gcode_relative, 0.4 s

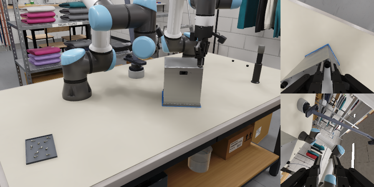R 361 -171 333, -71 70 1, -34 -35 87, 28. L 515 -18 221, 0 0 -100, 35 -94 0, 15. Camera 1220 -866 521, -74 54 -39, 59 81 0

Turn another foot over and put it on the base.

T2 G91 G1 X-0.8 Y0.6 Z-0.1 A0.0 B0.0 C0.0 S27.1
